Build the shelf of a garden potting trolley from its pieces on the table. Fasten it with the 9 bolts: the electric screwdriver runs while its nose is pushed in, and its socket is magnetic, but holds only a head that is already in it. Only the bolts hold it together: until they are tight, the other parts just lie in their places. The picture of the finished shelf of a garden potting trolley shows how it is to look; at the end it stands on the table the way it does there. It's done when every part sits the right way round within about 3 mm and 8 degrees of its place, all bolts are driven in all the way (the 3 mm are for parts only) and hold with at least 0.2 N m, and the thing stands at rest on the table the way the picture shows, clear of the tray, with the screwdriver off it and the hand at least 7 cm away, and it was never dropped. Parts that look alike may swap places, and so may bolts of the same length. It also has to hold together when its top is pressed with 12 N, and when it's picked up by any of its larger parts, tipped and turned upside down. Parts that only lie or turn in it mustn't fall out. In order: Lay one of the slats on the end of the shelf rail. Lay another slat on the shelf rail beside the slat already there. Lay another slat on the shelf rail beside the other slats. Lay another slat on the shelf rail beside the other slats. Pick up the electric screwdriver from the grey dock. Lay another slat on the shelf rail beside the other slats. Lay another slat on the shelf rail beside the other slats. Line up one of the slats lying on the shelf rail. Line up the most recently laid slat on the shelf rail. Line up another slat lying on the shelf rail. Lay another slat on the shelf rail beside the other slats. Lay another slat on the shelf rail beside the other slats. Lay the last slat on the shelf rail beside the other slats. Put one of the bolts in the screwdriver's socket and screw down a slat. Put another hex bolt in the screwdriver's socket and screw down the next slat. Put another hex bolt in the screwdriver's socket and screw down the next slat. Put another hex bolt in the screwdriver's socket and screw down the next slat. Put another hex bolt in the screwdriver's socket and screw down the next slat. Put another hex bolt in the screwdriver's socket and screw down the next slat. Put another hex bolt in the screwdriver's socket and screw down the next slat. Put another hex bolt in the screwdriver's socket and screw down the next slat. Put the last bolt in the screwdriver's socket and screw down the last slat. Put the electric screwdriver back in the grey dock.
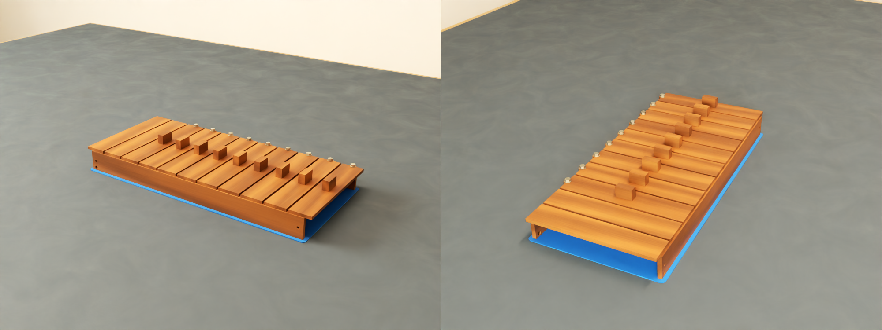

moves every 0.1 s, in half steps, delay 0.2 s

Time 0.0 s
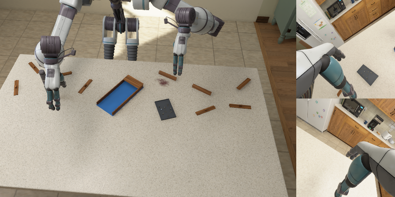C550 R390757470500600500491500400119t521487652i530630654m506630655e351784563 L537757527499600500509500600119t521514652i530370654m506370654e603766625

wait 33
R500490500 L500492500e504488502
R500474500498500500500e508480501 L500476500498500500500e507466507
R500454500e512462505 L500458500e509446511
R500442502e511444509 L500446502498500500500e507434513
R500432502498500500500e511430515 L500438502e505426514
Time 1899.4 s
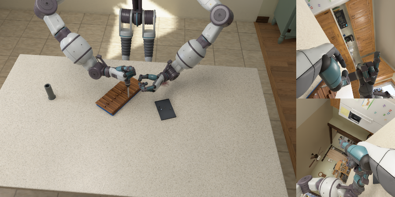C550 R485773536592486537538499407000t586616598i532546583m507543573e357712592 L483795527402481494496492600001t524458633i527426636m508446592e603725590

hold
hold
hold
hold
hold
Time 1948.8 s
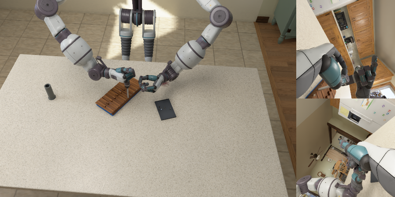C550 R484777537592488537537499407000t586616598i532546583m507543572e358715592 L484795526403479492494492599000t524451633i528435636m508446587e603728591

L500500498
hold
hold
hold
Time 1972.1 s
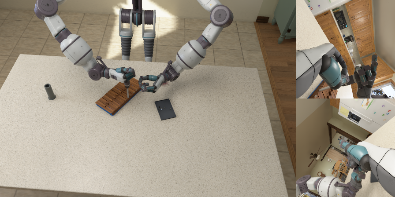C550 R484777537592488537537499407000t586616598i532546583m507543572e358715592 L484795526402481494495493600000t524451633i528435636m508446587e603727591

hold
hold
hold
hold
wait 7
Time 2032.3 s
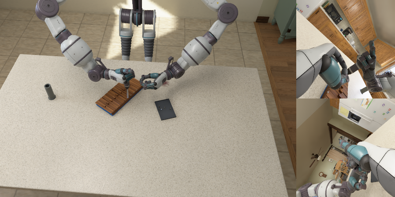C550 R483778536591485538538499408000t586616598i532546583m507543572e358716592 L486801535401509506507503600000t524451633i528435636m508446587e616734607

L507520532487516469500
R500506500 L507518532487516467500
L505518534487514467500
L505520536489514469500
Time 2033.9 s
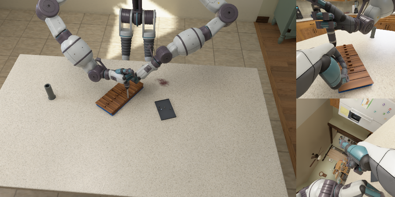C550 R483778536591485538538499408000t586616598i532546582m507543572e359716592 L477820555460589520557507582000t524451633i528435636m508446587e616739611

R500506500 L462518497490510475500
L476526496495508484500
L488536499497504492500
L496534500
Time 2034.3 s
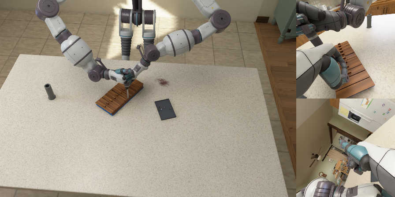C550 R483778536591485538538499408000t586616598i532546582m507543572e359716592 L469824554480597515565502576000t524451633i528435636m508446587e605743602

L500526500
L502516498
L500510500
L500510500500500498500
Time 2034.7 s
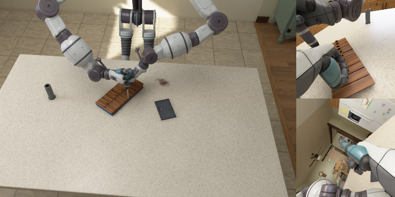C550 R483778536591486538538499408000t586616598i532546582m507543572e359716592 L468830554482597515565501576000t524451633i528435636m508446587e601746601

hold
hold
hold
hold
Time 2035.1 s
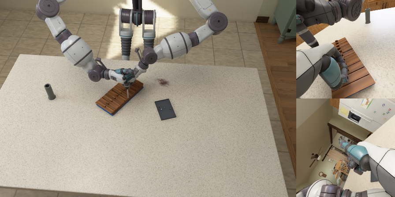C550 R483778536591486538538499408000t587616598i532546582m507543572e359716592 L468830554483597514565501576000t524451632i528435635m508446587e601746601

hold
hold
hold
hold
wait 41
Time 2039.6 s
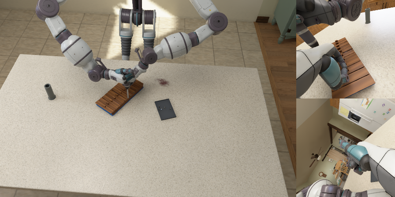C550 R483778536591486538538499408000t586616598i532546582m507543572e359716592 L468830554483597514565501576000t524451632i528435635m508446587e601747601

hold
hold
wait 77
R500500498502500496500
R500494498502500498500
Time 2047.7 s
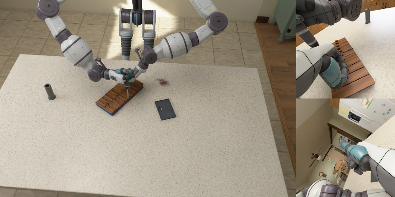C550 R483778536591486538538499408000t586616598i532546582m507543572e359716592 L468830554483597514565501576000t524451632i528435635m508446587e601747601

R500488498500500498500
R500482498500500498500
R502462498 L502504498
R500446498 L502498500
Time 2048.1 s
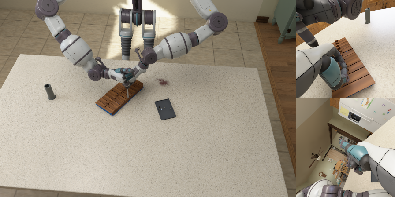C550 R483777536591485538538499408000t586616598i531546582m507543572e358715592 L468830554483597514565501576000t524451632i528435635m508446587e601747601

R494436497 L500482500
R490424495500502502500e471446511 L500466502
R481412494500506502500 L514456497t500500499i500500499m500500501
R475406492500508502500 L532460495t500503500i499496500m500500503
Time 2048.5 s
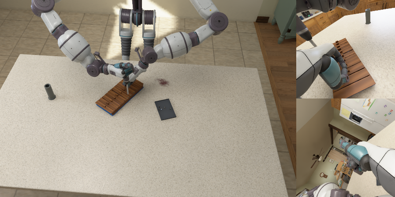C550 R483764535591485537538499407000t586616598i531546582m507543572e354709593 L468827554483597514565501576000t524451633i528435636m508446587e601746601

R471402488500508502500e458438528 L557466489t500505500i499492500m500501504
R471398484500506502500 L579474481t500505500m500501504
R473402484500506502500 L590480478m500500503
R475404488500508502500e466446531 L592480478t500502500i500498500e555440527
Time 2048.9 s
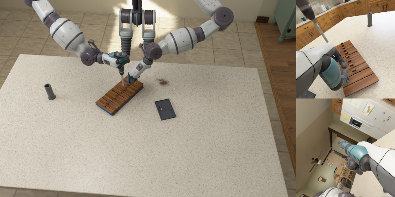C550 R477743533594485532532500405000t586616598i531546582m507543572e345697599 L477818552483598514565501576000t524455633i527429635m508446590e608739602

R475410490500508500500 L590480478
R475416490500506500500 L588478478
R479434490500504502500 L583484481
R483444491500504502500e486468519 L575484480
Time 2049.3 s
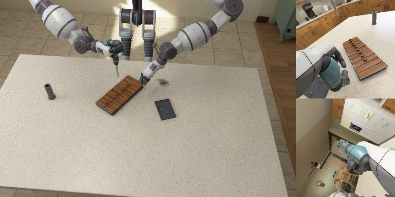C550 R472722530595485527527500404000t586616598i531546582m507543572e337685606 L497814547483598514565501576001t524457633i527426636m508446592e620726608

R487462493500504500500 L561488483
R492478497 L549488488
L532492493
R500496500 L520494494
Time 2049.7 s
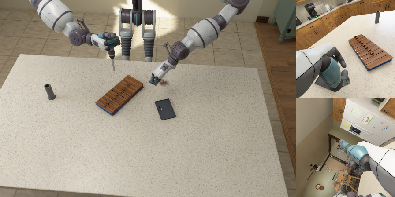C550 R468712528596485524524501403000t586616598i531546582m507543572e334679610 L512810543483597514565501576001t524457633i527426636m508446593e628718614

R500500500500500502500 L510498497
hold
hold
hold
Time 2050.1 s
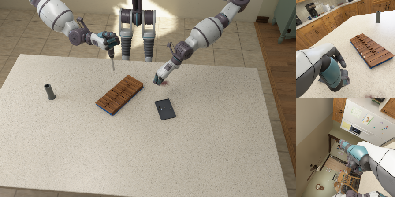C550 R468711528596485524524501403000t586616598i531546582m507543572e333678611 L516809542483597514566501576001t524457633i527426636m508446593e630716616

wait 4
L498500502502498502500
L494498502506494505500
L492496503509492507500
L490494505511488509500e500494496
L489494507515484513500
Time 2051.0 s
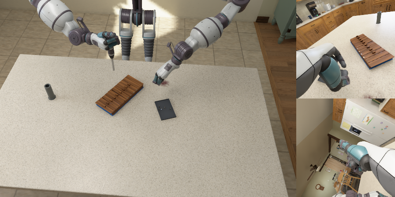C550 R468711528596485524524501403000t586616598i531546582m507543572e333678611 L516809542481597516564500577001t524457633i527426636m508446593e630716616

L485490507519482516500
L482488506524478518500
L480486504526476520500e500498498
L478482504530472524500
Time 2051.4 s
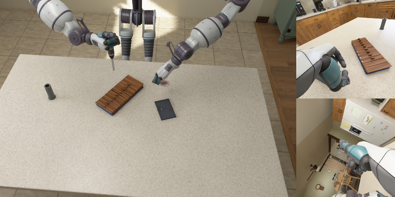C550 R468711528596485524524501403000t586616598i531546582m507543572e333678611 L512807544470592524555496583001t524457633i527426636m508446593e630715616

L478478502532468525500e500498500
L478476500536466525500
L478472496541464529500e500498498
Re502494498 L477470490543460530500
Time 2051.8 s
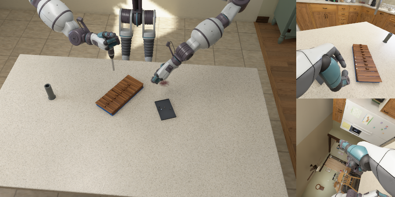C550 R468711528596485524524501403000t586616598i531546582m507543572e333678611 L507802545449579535538485591001t524457633i527426636m508446593e630715616

L479468484545458530500e500498498
L482464479549456532500
L486464473553454536500e500500500
L491466469555452535500
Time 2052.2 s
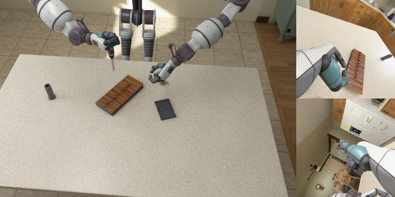C550 R468711528596485524524501403000t586616598i531546582m507543572e333678611 L501794543423552537517461590001t524457633i527426636m508446593e630715615

L495464462557452535500e500498498
L500468458559450537500
L506472451562448539500e498500498
L514478449566448541500
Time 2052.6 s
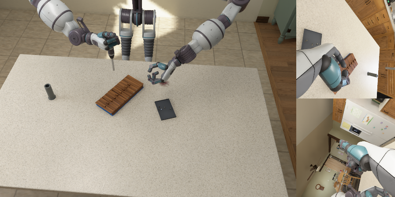C550 R468711528596485524524501403000t586616598i531546582m507543572e333678611 L498785535403516520503428570001t524457633i527426636m508446593e630715615

L520480446568448540500e498498498
L524490448570448540500
L529492445568446542500
L534504449570446544500e500498498
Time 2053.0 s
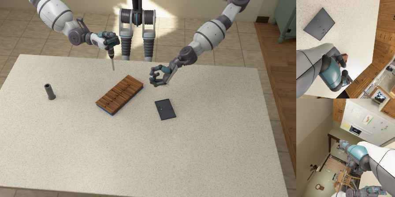C550 R468711528596485524524501403000t586616598i531546582m507543572e334678611 L500778522403486481509405528001t524457633i527426636m508446593e629715615

L538510453572448544500
L540512454572448544500
L541522462572448546500
L541526468570450546500
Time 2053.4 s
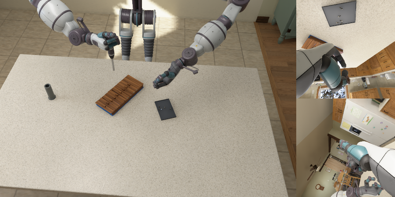C550 R468711528596485524524501403000t586616598i531546582m507543572e334678611 L508778509426480435538409485001t524457633i527426636m508446593e629714615

L542530474568450546500
L539532481568450546500
L535536489568452546500
L532534493566454547500
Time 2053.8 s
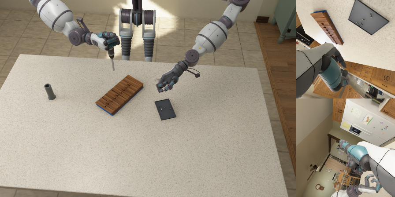C550 R468711528596485524524501403000t586616598i531546582m507543572e334678611 L519784500461503408575444466001t524457633i527426636m508446593e629715615

L528536500564454545500
L522532504562454545500
L519530506560456543500
L515528509558458541500
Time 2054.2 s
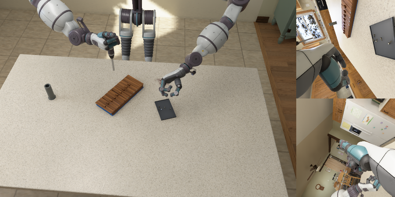C550 R468711528596485524524501403000t586616598i531546582m507543572e334678611 L527794498487542410598490481001t524457633i527426636m508446593e629714614

L511524511554458542500
L509522513552460540500
L505518514549462538500e500502502
L503512512545464534500
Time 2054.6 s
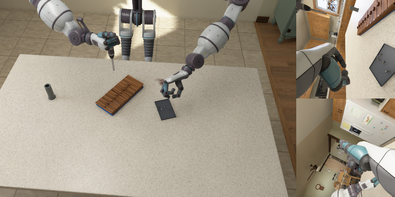C550 R468711528596485524524501403000t586616598i531546582m507543572e334678611 L531802501494575434596523517001t524457633i527426636m508446593e629714614

L501512514543466532500
L501508512541468531500
L499506510537472529500
L499506508532474525500
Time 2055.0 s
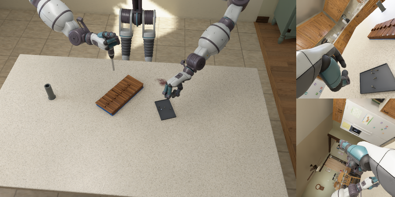C550 R468711528596485524524501403000t586616598i531546582m507543572e334678611 L531806505485591461578535552001t524457633i527426636m508446593e629714614

L497504506530476524500
L497502508526478520500
L498498504521482516500
L499502506519486514500e500494496
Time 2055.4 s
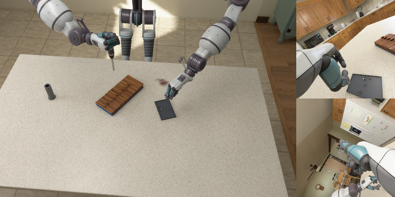C550 R468711528596485524524501403000t586616598i531546582m507543572e334678611 L530808508472594482558532575001t524457633i527426636m508446593e628714613

L498498502515488513500
L498500502511490509500
L500500502506494505500
L500500502504496504500
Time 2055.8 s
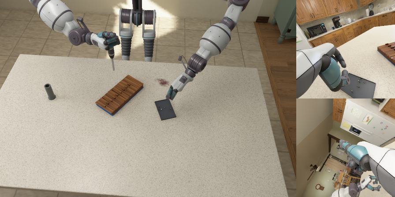C550 R468711528596485524524501403000t586616598i531546582m507543572e334678611 L530807510463592492545526586001t524457633i527426636m508446593e629714613

hold
hold
hold
hold
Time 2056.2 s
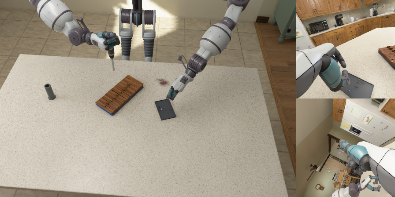C550 R468711528596485524524501403000t586616598i531546582m507543572e334678611 L529807510460591494541524588001t524457633i527426636m508446593e629714614

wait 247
L500504500500502498500
L500512500502504496500
L498526500505508492500e486492475
L498540498511512485500
L498552498512514481500
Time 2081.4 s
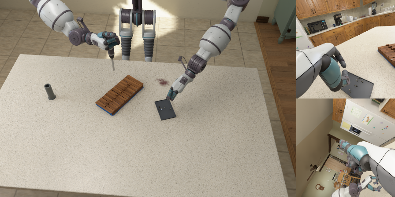C550 R468711528596485524524501403000t586616598i531546582m507543572e334678611 L529809510462592496544522587001t524457633i527426636m508446593e628714613

L496562498514516479500
L498564498512516481500
L498558498511512485500e465518467
L500552500505508490500
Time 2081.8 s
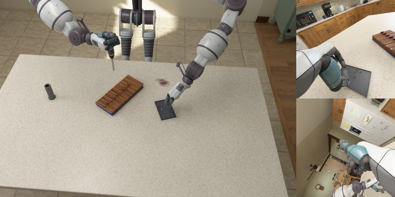C550 R468711528596485524524501403000t586616598i531546582m507543572e334678610 L529822510475597508555507583001t524457633i527426636m508446593e622716605

L500542498
L502534502500500498500
L500522500
L502512498
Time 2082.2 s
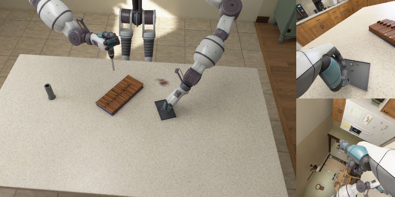C550 R468711528596485524524501403000t586616598i531546582m507543572e334678611 L529833510482597513560500580001t524457633i527426636m508446593e616721600

hold
hold
hold
hold
hold
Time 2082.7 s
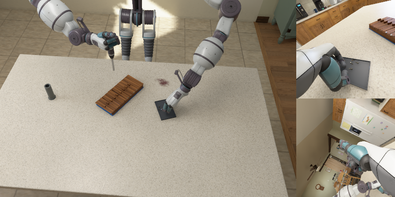C550 R468711528596485524524501403000t586616598i531546582m507543572e334678611 L529835510482597513559501580001t524457633i527426636m508446593e615723600

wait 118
L498500500t500501500i499499500
L492502503
L488506505i500499500
L484508505500498500500
L486510505
L488510505
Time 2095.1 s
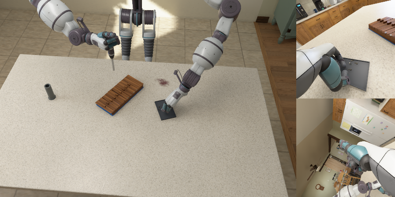C550 R468711528596485524524501403000t586616598i531546582m507543572e334678611 L528836511482597513559501580002t524458633i527425636m508446593e614723599

L494510504
L498508502e495498492
L500508500
L500508500
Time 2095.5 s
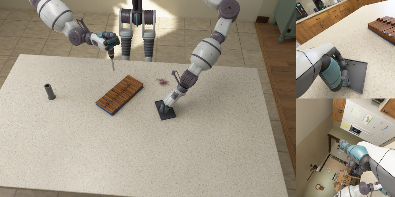C550 R468711528596485524524501403000t586616598i531546582m507543572e334678611 L525838512482597513559501581002t524458633i527425636m508446593e613724599

L500508502
hold
L500500500
hold
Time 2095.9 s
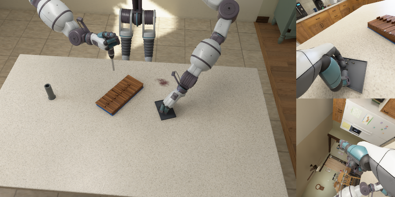C550 R468711528596485524524501403000t586616598i531546582m507543572e334678610 L525840512482597513559501581002t524458633i527425636m508446593e613724598

hold
hold
hold
Lt500501501
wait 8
Lt501501501
hold
hold
Lt500501501
hold
hold
hold
hold
hold
hold
hold
Lt499501501
hold
Lt499499500i500502500
Lt500495500i501505500
hold
Lt500496500i500505500
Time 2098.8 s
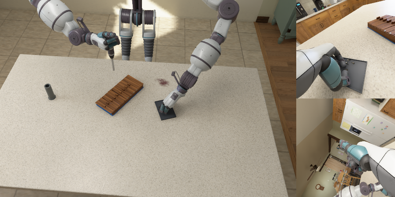C550 R468711528596485524524501403000t586616598i531546582m507543572e334678610 L525839512482597513559501581002t524458633i527425636m508446593e612724598

Lt500497500i500505500
Lt500497500i500505500
Lt500497500
Lt500496500i500500499
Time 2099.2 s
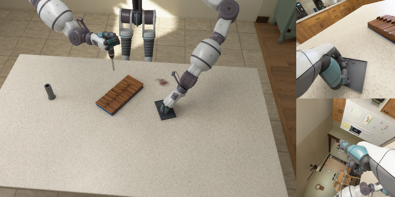C550 R468711528596485524524501403000t586616598i531546582m507543572e334678610 L526840512482597513559501581000t524453633i527432636m508446593e613724598

Lt500499499i500503498
Lt500497498i501505497m500500497
Lt501496497i502507497m500501496
Lm500500496
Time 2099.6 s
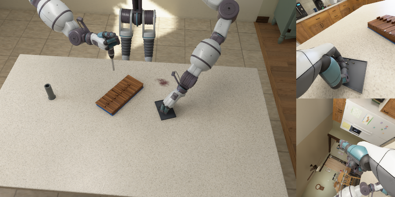C550 R468711528596485524524501403000t586616598i531546582m507543572e334678610 L525839512482597513559501581000t524450633i528433636m508446593e613724598

Li501505498m500500496
Lm500500496
Lm500500496
Lm500500496
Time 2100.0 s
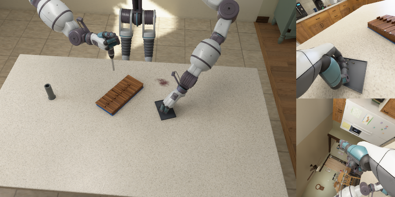C550 R468711528596485524524501403000t586616598i531546582m507543572e333678611 L525840512482597513559501581000t524451633i529435635m508446588e612724598

Lm500500496
Lm500500496
Lm500499497
Lt501496498i500504498
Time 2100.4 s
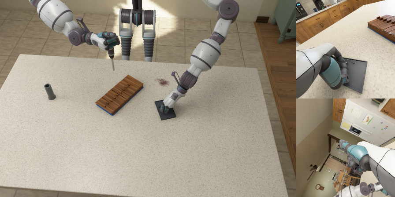C550 R468711528596485524524501403000t586616598i531546582m507543572e333678611 L525840512482597513559501581000t524451633i528435635m508446582e612724598

Lt501497498i500503498m500498498
L500498500t501497499i500502499m500499500
L500492500t500498499m500500501
L502486500m500501503
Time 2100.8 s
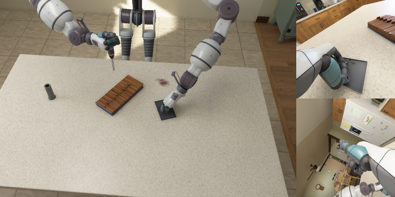C550 R468711528596485524524501403000t586616598i531546582m507543572e334678610 L525840512482597513559501581000t524451633i528435635m508445579e612724598

L504478498m500501503
L506474496i500501499m500500503
L506476496t500499499m500500503
L504482498
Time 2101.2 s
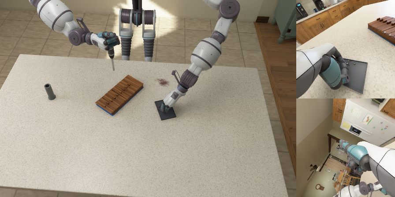C550 R468711528596485524524501403000t586616598i531546582m507543572e334678610 L526837511482597513559501581000t524451633i528435635m508445581e614722598

L502490498m500500502
hold
hold
Lm500500501
